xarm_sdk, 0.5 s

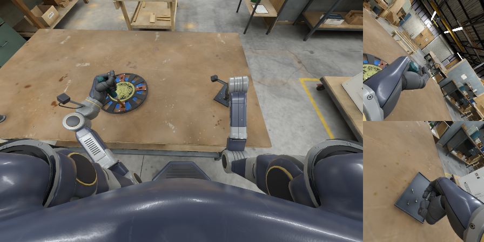R 530 -261 784, 0 0 -100, 86 -51 0, 1, tips 17 35 106, 19 58 108, 6 43 74, -10 40 66, -21 39 60. L 483 258 977, 50 -87 2, -86 -50 -9, 0, tips 34 -66 101, 20 -40 66, 5 -39 66, -9 -34 62, -22 -32 59. Base. Head 0 64. Camera 95 1 1350, 44 0 -90, 0 -100 0
right.set_servo_cartesian([530.2, -261.1, 784.3, 180.0, -0.1, 59.1])
right.set_gripper_position(5)
right.move_thumb(17.5, 35.2, 106.0)
right.move_index(18.5, 58.5, 107.7)
right.move_middle(6.1, 43.0, 73.8)
right.move_ring(-10.3, 40.2, 66.4)
right.move_little(-21.1, 39.0, 59.7)
left.set_servo_cartesian([483.1, 257.8, 976.6, -77.0, -84.5, -163.1])
left.set_gripper_position(0)
left.move_thumb(34.5, -65.7, 101.2)
left.move_index(20.3, -39.8, 66.1)
left.move_middle(5.4, -38.6, 66.4)
left.move_ring(-9.1, -33.6, 62.2)
left.move_little(-22.2, -32.1, 59.4)
base.move(0.0, 0.0, 0.0)
head.move(0.0, 63.7)

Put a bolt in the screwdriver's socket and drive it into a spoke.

right.set_servo_cartesian([530.2, -261.2, 784.2, 180.0, -0.1, 59.1])
right.set_gripper_position(6)
right.move_thumb(17.4, 35.4, 105.9)
right.move_index(18.4, 58.4, 107.7)
right.move_middle(5.7, 43.2, 73.9)
right.move_ring(-10.4, 40.2, 66.4)
right.move_little(-20.7, 39.0, 59.8)
left.set_servo_cartesian([477.3, 258.2, 976.6, -80.3, -84.5, -159.7])
left.move_thumb(33.6, -67.4, 99.9)
left.move_index(20.8, -46.2, 56.5)
left.move_middle(5.5, -45.5, 55.5)
left.move_ring(-10.8, -44.2, 53.7)
left.move_little(-22.7, -41.1, 47.7)
base.move(0.0, 0.1, 0.0)
head.move(-0.1, 63.6)
